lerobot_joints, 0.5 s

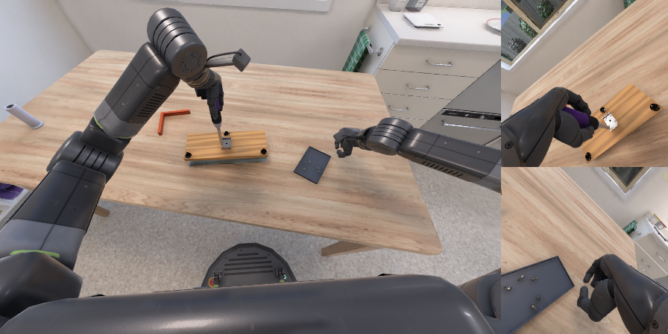R joints 77 75 -89 116 44 -55 63, 471 -353 56, 0 1 -100, 99 -12 0, 1, tips 17 36 106, 18 59 108, 7 44 74, -10 40 66, -21 39 60. L joints 74 21 -49 104 44 -107 51, 518 68 225, -7 1 -100, -99 10 7, 22, tips 15 -26 124, 24 -61 125, 7 -65 125, -11 -43 57, -22 -41 51. Torso joints 242. Base. Head -3 53. Camera 109 -7 556, 53 -3 -85, -6 -100 0
{"right_j1.pos": 76.6, "right_j2.pos": 75.3, "right_j3.pos": -89.4, "right_j4.pos": 115.8, "right_j5.pos": 44.4, "right_j6.pos": -55.3, "right_j7.pos": 63.4, "right_grip.pos": 1, "right_thumb_x.pos": 17.1, "right_thumb_y.pos": 35.6, "right_thumb_z.pos": 106.0, "right_index_x.pos": 18.2, "right_index_y.pos": 58.7, "right_index_z.pos": 107.8, "right_middle_x.pos": 6.5, "right_middle_y.pos": 43.7, "right_middle_z.pos": 74.3, "right_ring_x.pos": -9.9, "right_ring_y.pos": 40.2, "right_ring_z.pos": 66.1, "right_little_x.pos": -21.2, "right_little_y.pos": 38.7, "right_little_z.pos": 59.6, "left_j1.pos": 73.8, "left_j2.pos": 20.9, "left_j3.pos": -49.5, "left_j4.pos": 104.2, "left_j5.pos": 44.3, "left_j6.pos": -107.2, "left_j7.pos": 51.2, "left_grip.pos": 23, "left_thumb_x.pos": 14.8, "left_thumb_y.pos": -26.1, "left_thumb_z.pos": 123.7, "left_index_x.pos": 23.6, "left_index_y.pos": -60.7, "left_index_z.pos": 124.5, "left_middle_x.pos": 6.8, "left_middle_y.pos": -65.0, "left_middle_z.pos": 124.7, "left_ring_x.pos": -10.7, "left_ring_y.pos": -43.0, "left_ring_z.pos": 57.1, "left_little_x.pos": -21.7, "left_little_y.pos": -41.5, "left_little_z.pos": 51.0, "t1.pos": 241.8, "forward.pos": 0.0, "left.pos": 0.0, "turn_left.pos": 0.0, "pan.pos": -3.4, "tilt.pos": 52.9}

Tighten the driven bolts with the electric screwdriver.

{"right_j1.pos": 76.5, "right_j2.pos": 75.2, "right_j3.pos": -89.5, "right_j4.pos": 115.7, "right_j5.pos": 44.3, "right_j6.pos": -55.2, "right_j7.pos": 63.5, "right_grip.pos": 1, "right_thumb_x.pos": 17.2, "right_thumb_y.pos": 35.4, "right_thumb_z.pos": 106.1, "right_index_x.pos": 18.2, "right_index_y.pos": 58.6, "right_index_z.pos": 107.8, "right_middle_x.pos": 6.5, "right_middle_y.pos": 43.7, "right_middle_z.pos": 74.4, "right_ring_x.pos": -9.9, "right_ring_y.pos": 40.2, "right_ring_z.pos": 65.8, "right_little_x.pos": -21.0, "right_little_y.pos": 38.6, "right_little_z.pos": 59.6, "left_j1.pos": 75.2, "left_j2.pos": 20.9, "left_j3.pos": -52.5, "left_j4.pos": 103.7, "left_j5.pos": 44.6, "left_j6.pos": -106.8, "left_j7.pos": 52.7, "left_grip.pos": 7, "left_thumb_x.pos": 14.7, "left_thumb_y.pos": -47.7, "left_thumb_z.pos": 117.6, "left_index_x.pos": 21.9, "left_index_y.pos": -51.6, "left_index_z.pos": 121.4, "left_middle_x.pos": 6.3, "left_middle_y.pos": -53.0, "left_middle_z.pos": 119.7, "left_ring_x.pos": -10.4, "left_ring_y.pos": -42.8, "left_ring_z.pos": 56.2, "left_little_x.pos": -21.1, "left_little_y.pos": -40.7, "left_little_z.pos": 51.4, "t1.pos": 242.9, "forward.pos": 0.0, "left.pos": 0.0, "turn_left.pos": 0.0, "pan.pos": -3.4, "tilt.pos": 52.9}
